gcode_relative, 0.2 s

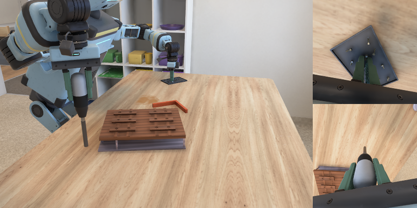R 427 -682 1053, 0 0 -100, -82 -57 0, 36. L 448 397 775, 0 0 -100, -4 100 0, 6. Base. Camera 779 -1251 1286, -24 89 -38, 97 25 -1

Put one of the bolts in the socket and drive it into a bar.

T1 G91 G1 X0.0 Y0.0 Z0.0 A0.0 B0.0 C0.0 S0.6
T2 G91 G1 X0.0 Y0.7 Z-0.9 A0.0 B0.0 C0.0 S0.0
